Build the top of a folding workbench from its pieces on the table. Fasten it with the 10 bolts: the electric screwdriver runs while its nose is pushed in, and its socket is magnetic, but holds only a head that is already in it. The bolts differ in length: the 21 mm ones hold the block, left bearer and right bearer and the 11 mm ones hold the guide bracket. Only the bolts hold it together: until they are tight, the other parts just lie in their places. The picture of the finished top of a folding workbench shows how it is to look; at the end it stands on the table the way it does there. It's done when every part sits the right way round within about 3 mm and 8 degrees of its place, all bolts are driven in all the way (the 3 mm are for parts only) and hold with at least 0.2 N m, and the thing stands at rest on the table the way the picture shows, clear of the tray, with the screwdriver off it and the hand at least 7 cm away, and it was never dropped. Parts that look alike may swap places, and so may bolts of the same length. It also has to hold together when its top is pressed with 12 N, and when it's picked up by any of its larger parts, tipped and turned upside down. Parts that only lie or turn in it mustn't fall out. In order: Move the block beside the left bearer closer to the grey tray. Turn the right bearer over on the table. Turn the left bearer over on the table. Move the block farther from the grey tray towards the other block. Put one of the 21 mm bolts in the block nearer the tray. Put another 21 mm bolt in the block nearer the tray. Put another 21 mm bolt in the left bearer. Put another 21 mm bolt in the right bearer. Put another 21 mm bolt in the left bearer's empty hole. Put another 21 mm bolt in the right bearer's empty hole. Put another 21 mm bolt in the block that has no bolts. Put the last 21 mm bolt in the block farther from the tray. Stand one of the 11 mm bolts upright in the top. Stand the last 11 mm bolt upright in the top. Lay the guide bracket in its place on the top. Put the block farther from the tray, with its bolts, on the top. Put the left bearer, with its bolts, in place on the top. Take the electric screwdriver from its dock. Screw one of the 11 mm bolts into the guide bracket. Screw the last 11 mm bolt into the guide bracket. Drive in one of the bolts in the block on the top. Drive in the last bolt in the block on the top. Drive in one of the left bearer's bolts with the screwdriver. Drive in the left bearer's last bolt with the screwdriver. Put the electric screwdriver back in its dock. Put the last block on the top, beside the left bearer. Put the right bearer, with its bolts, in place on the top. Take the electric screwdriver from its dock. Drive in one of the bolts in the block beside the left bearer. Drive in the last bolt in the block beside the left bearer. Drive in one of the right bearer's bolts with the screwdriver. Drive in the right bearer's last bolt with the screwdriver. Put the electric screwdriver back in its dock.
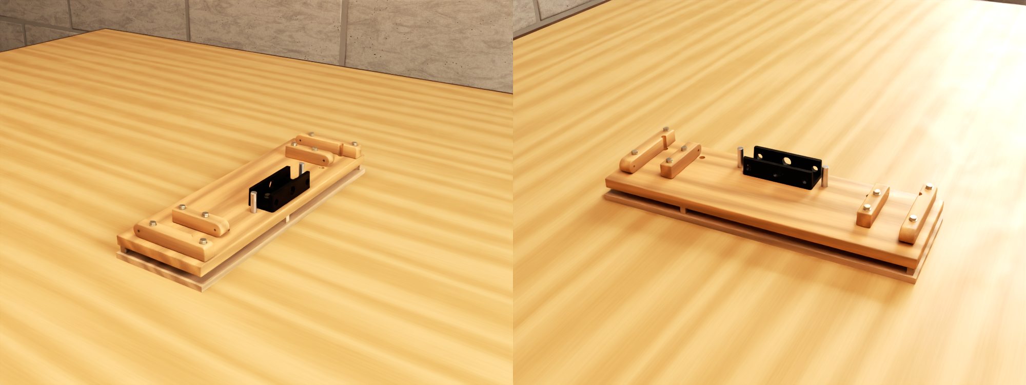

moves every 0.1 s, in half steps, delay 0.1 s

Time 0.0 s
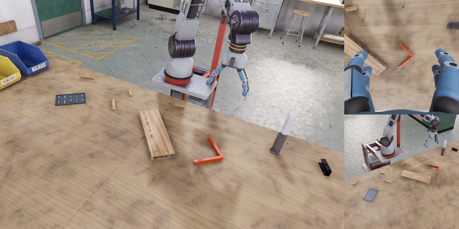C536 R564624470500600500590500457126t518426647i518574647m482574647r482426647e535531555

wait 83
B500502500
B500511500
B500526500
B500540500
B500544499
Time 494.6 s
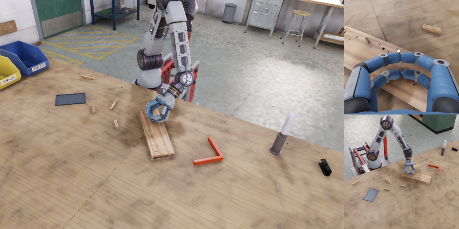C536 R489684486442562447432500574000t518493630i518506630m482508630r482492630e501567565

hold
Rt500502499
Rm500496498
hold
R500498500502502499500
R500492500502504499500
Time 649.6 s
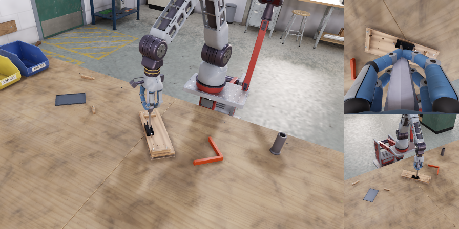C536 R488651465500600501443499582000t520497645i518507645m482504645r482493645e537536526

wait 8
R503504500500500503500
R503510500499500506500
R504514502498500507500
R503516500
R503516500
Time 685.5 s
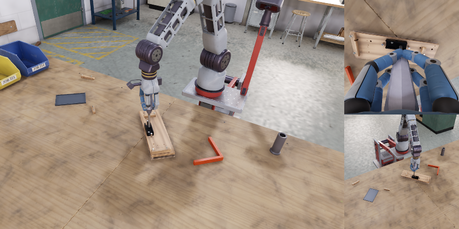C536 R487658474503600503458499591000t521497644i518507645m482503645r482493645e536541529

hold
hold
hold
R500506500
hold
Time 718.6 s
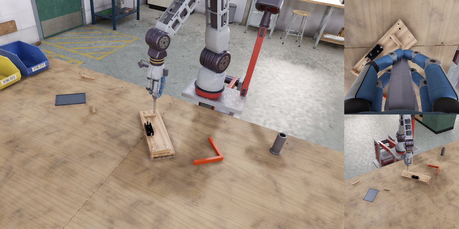C536 R492655497502600501543498590000t521498644i518507645m482503645r482494644e547534546

hold
R500506500
hold
hold
hold
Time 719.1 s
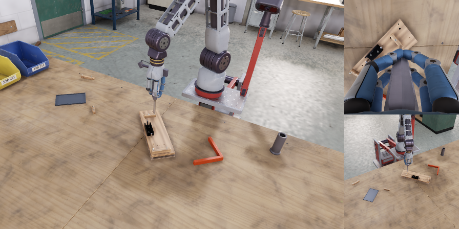C536 R492655497502600501542498591000t521498644i518507645m482503645r482494644e547534546

hold
R500506500
hold
hold
hold
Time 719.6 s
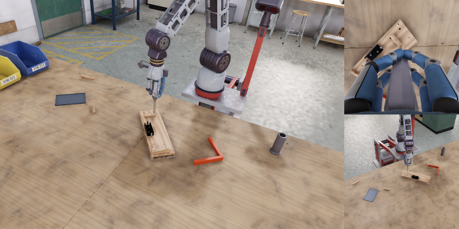C536 R492656497502600501542498591000t521498644i518507645m482503645r482494644e547535546

hold
R500506500
hold
hold
hold
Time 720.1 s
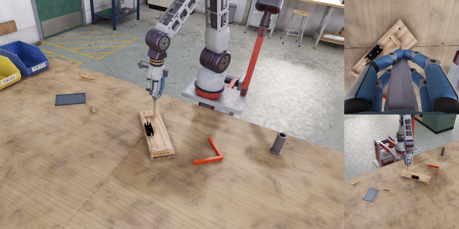C536 R492656497502600501542498591000t521498644i518507645m482503645r482494644e546535546

hold
R500506500
hold
hold
hold
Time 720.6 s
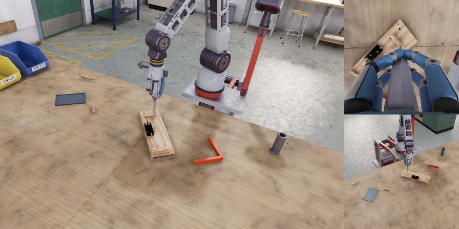C536 R492656497502600501542498591000t521498644i518507645m482503645r482494644e546535546

hold
R500506500
hold
hold
hold
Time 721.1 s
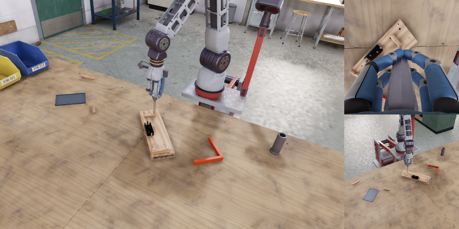C536 R492656497502600501542498591000t521498644i518507645m482503645r482494644e546535546

hold
R500506500
hold
hold
hold
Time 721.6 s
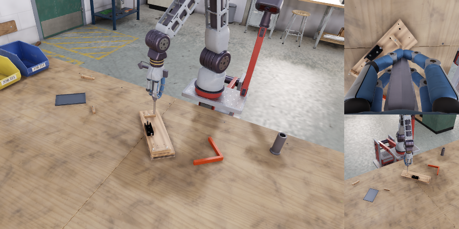C536 R492656497502600501542498591000t521498644i518507645m482503645r482494644e546535545

hold
hold
R500506500
hold
hold
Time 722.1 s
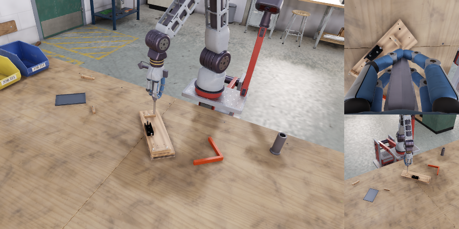C536 R492657497502600501542498591000t521498644i518507645m482503645r482494644e546535545

hold
hold
R500506500
hold
hold
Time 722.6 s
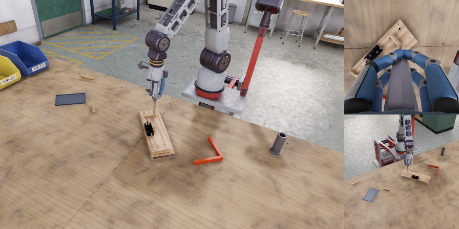C536 R492657497502600501542498591000t521498644i518507645m482503645r482494644e546535545

hold
hold
R500506500
hold
hold
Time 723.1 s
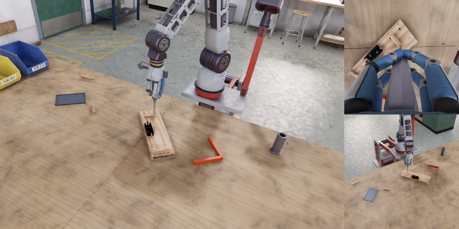C536 R492657497502600501542498591000t521498644i518507645m482503645r482494644e546535545

hold
hold
hold
hold
hold
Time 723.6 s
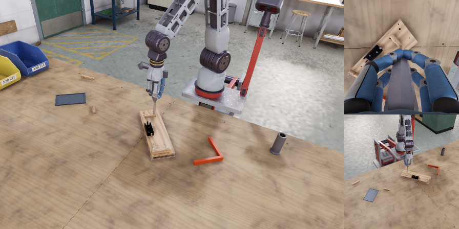C536 R492657497502600501542498591000t521498644i518507645m482503645r482494644e546535545

hold
hold
hold
hold
hold
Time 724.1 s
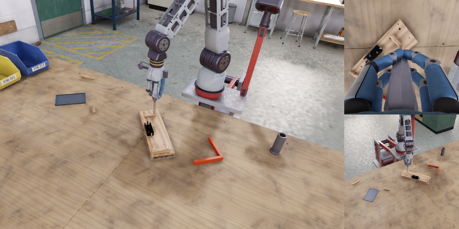C536 R492657497502600501542498591000t521498644i518507645m482504645r482494644e546535545

hold
hold
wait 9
R499504498500500500500
R495500494505500496500
R490498487508500491500
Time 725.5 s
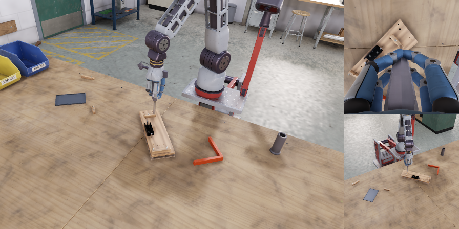C536 R492657497502600502542498591000t521498644i518507645m482504645r482494644e546535545

R481498479515500483500
R476500476521500478500
R472502474524500476500
R470506472526500475500
R472512471527502473500
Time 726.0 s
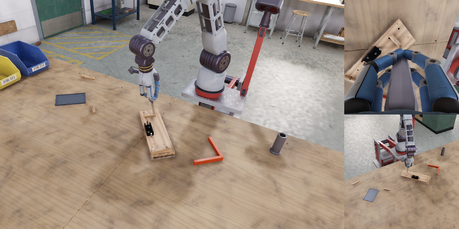C536 R486657491522595521539472588000t521498644i518507645m482503645r482494644e530544531

R475512471526502475500
R481504479518500484500
R491492489508500491500
R504478502497500502500
R509472508492498509500
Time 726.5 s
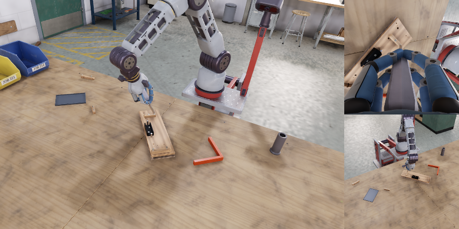C536 R483657487534588533535456583000t521498644i518507645m482503645r482494644e520553521

R512474503492492509500
R511488491494482505500
R519488482492470503500
R525486477491456502500
R530484474488446504500
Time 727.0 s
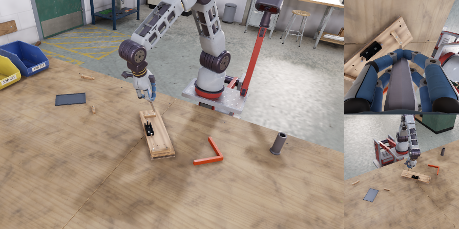C536 R487652485522592531518465592000t521498644i518507645m482503645r482494644e529546525

R530484471485440504500
R530484471486438501500
R528488470486436501500
R526488475486436498500
R524488476485438497500
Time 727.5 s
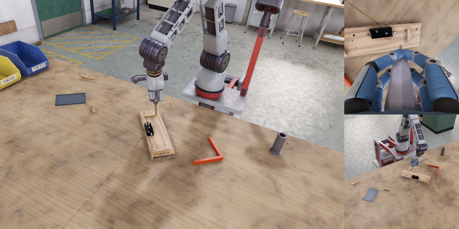C536 R494650478505596527470475592000t521498644i518507645m482503645r482494644e538542526

R521486478486438496500
R517484479488438494500
R511486479488438492500
R507490479487438490500
R505490478488438489500
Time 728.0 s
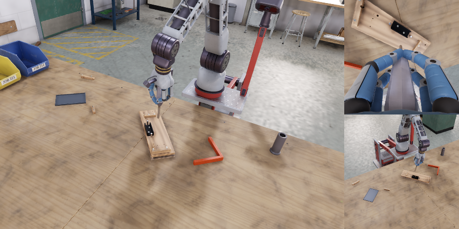C536 R498647472498599516423488563000t521498644i518507645m482503645r482494644e545539530

R504490476491436489500
R505492473493436491500
R506494472494438492500
R509494470495438494500
R511494466498436497500
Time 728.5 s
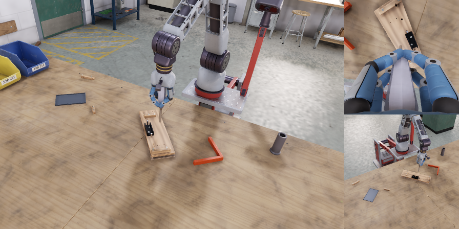C536 R499645465500600508401499512000t521498644i518507645m482503645r482494644e545539530

R513496464497436500500
R513500464497438500500
R511500466497438500500
R511500466497436500500
R512500470496436498500
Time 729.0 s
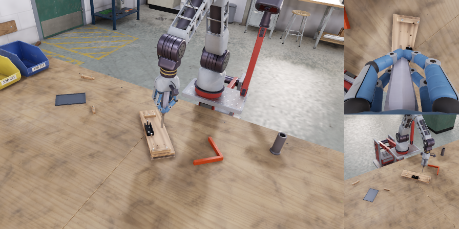C536 R502645455497600505411499455000t521498644i518507645m482503645r482494644e546540526

R512500470498436497500
R511500469499436498500
R510502467499436498500
R511502469498436497500
R510502467498438497500
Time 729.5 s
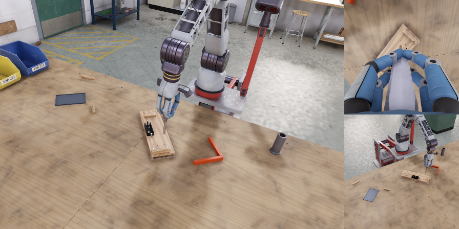C536 R505646446497600501456500410000t521498644i518507645m482503645r482494644e546542522

R510500467498438497500
R508502468499440498500
R505502473499450498500
R502504480499462498500
R501506489499476498500
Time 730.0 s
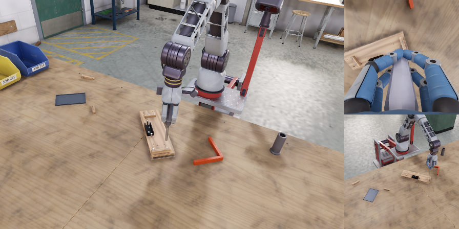C536 R507646439499600499500499400000t521498644i518507645m482503645r482494644e545545518

R501504494500488500500
R499502498500496500500
hold
R500498500
hold
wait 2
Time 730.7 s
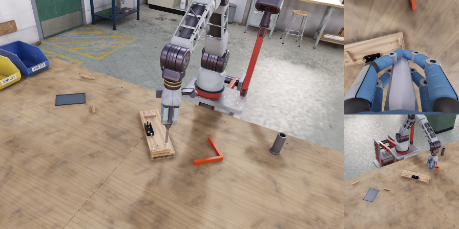C536 R507647438499600499508499400000t521498644i518507645m482503645r482494644e544545516

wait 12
R501500502
R504504502
R506510501
R506520501
R504524502
R504520502
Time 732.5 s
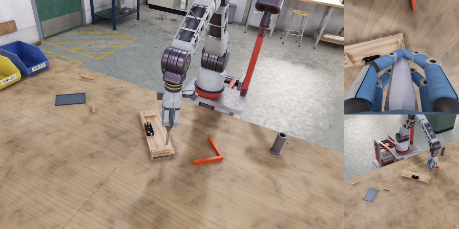C536 R508651438499600499508499400000t521498644i518507645m482503645r482494644e544546515

R503512500
hold
hold
hold
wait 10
R498502501
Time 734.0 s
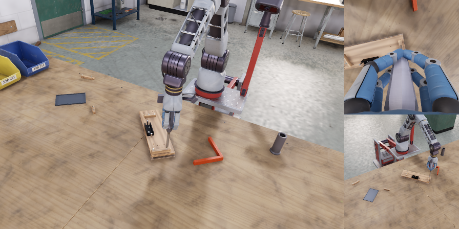C536 R508653438499600499508499400000t521498644i518507645m482503645r482494644e544546515

R497506500
R499510498
R500510500e499510498
R500498500
hold
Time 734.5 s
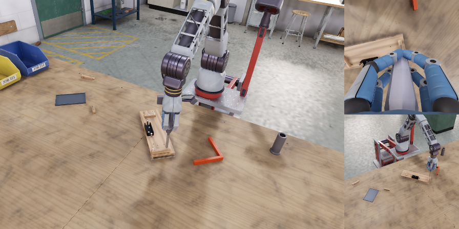C536 R508655438499600498508499400000t521498644i518507645m482503645r482494644e544547514

hold
hold
hold
hold
hold
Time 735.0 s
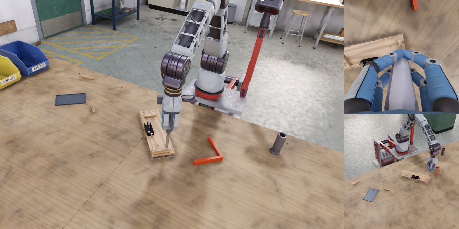C536 R508654438499600499508499400000t521498644i518507645m482503645r482494644e544548515

hold
hold
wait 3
R500498500500506500500
R497498500500520500500
R497500500500534500500
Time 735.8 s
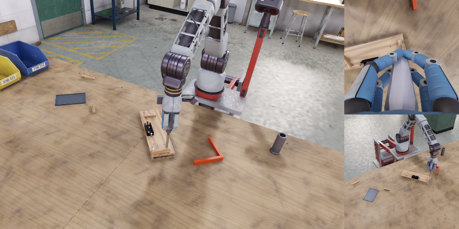C536 R508654438499600499505499400000t521498644i518507645m482503645r482494644e544548515

R497500502500540500500
R500500503500540500500
R500500503500540500500
R502500503500540500500
R502500503500540500500
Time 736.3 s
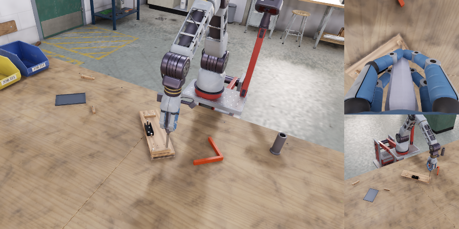C536 R507655438499600499469499405000t521498644i518507645m482503645r482494644e544548515

R503498500500538500500
R503498498500538500500
R503498498500540500500
R500500497500540500500
R500500497500540500500
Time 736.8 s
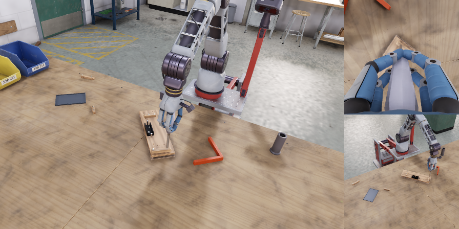C536 R508655438499600499437498422000t521498644i518507645m482503645r482494644e544547515

R499500498500538500500
R499498498500538500500
R496498498500540500500
R497498500500540500500
R497500502500540500500
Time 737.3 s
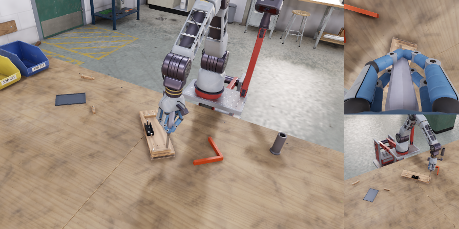C536 R508655438498600500414498449000t521498644i518507645m482503645r482494644e544548514

R497498502500538500500
R498498504500538500500
R500498503500540500500
R501498504500540500500
R501498502500540500500
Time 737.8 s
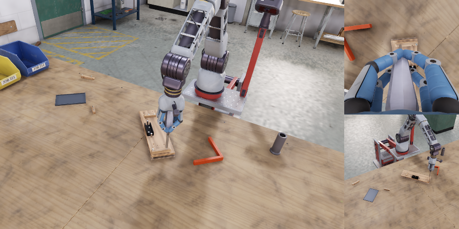C536 R507655439498600501401499483000t521498644i518507645m482503645r482494644e544548514

R503498500500540500500
R503500498500532500500
R502498499500518500500
hold
hold
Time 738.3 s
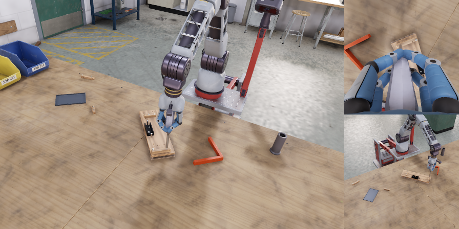C536 R508655439499600502400499510000t521498644i518508645m482503645r482494644e544548514

hold
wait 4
R499498498
R496498498
R497500500
R500498503
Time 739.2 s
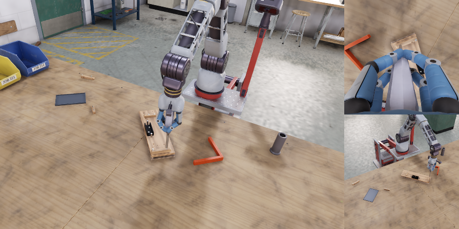C536 R507655438499600502400499510000t521498644i518508645m482503645r482494644e544548513

hold
R501498502
R504500502
R504498502
R503498500
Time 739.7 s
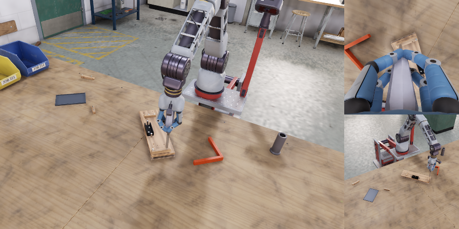C536 R508655439499600501400499510000t521498644i518508645m482503645r482494644e544548514

R503498498
R502500496
hold
R499498498
R498498497
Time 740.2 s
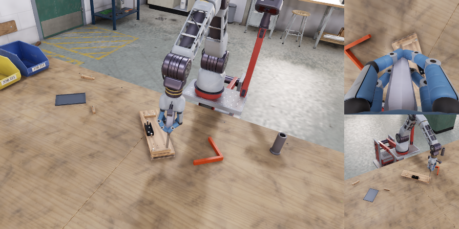C536 R508655438499600502400498509000t521498644i518508645m482503645r482494644e544548514

hold
R496498498
R496498501
R497498502
R501498502
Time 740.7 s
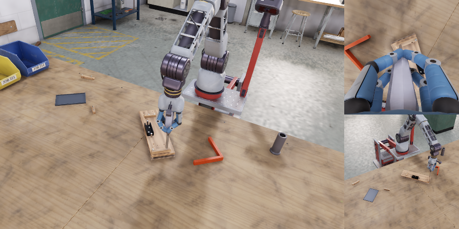C536 R507655438499600502400499510000t521498644i518508645m482503645r482494644e544548513

R504498502
hold
hold
hold
hold
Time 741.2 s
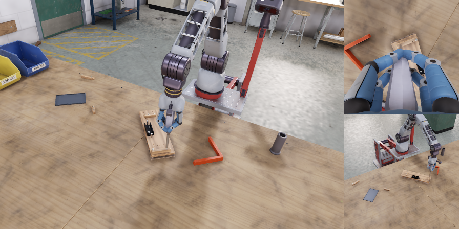C536 R508655439499600502400499509000t521498644i518508645m482503645r482494644e544548514

hold
hold
hold
hold
R500500500
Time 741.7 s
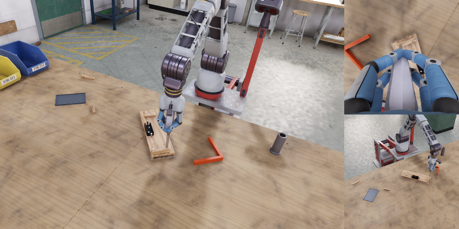C536 R508655438499600502400499510000t521498644i518508645m482503645r482494644e544548514

R500502500
R500504500
R500506500
hold
hold
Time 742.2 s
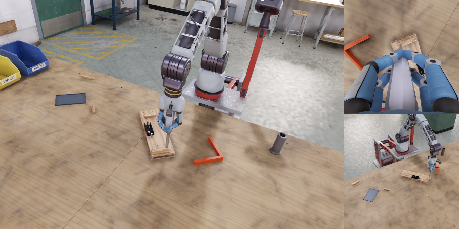C536 R508655439499600502400498510000t521498644i518508645m482503645r482494644e544548513

hold
R500506500
hold
R500506500
hold
R500506500
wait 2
R500506500
hold
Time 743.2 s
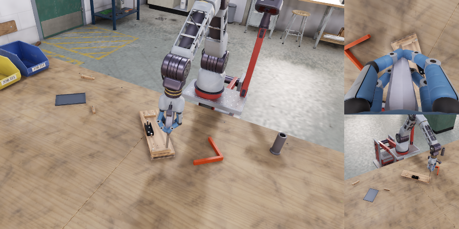C536 R508655438499600502400499510000t521498644i518508645m482503645r482494644e544548513

hold
hold
hold
R500506500
hold
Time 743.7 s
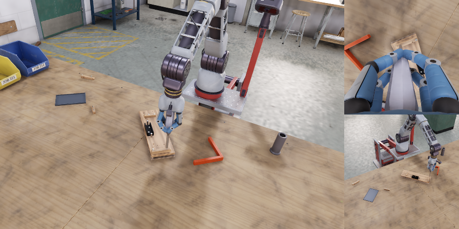C536 R507655438499600502400499510000t521498644i518508645m482503645r482494644e544548513

hold
R500506500
hold
hold
R500506500
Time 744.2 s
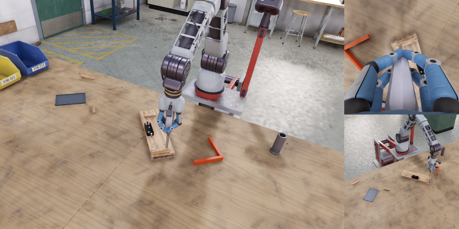C536 R507655438499600502400499509000t521498644i518508645m482503645r482494644e544548513

hold
hold
R500508500
R500506500
hold
